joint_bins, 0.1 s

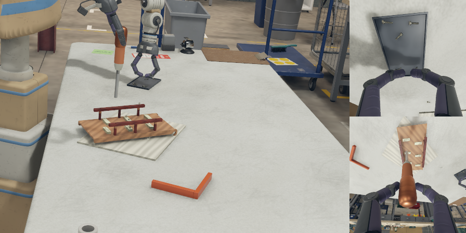R joints 118 39 -102 105 -68 10 35, 468 -203 325, 32 25 -91, -57 82 3, 29, tips 0 -24 145, 0 22 146. L joints 88 49 -124 86 -46 9 -57, 380 358 33, -1 -20 -98, 99 -10 1, 9, tips 0 13 130, 0 -12 131. Torso joints 530. Base. Camera 1027 -1787 739, -21 91 -36, 96 26 9

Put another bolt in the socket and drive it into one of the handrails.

128 128 128 128 128 128 128 29 128 128 128 128 128 128 131 128 125 130 125 124 98 18 128 128 128 128 128 128 128 128 128 128
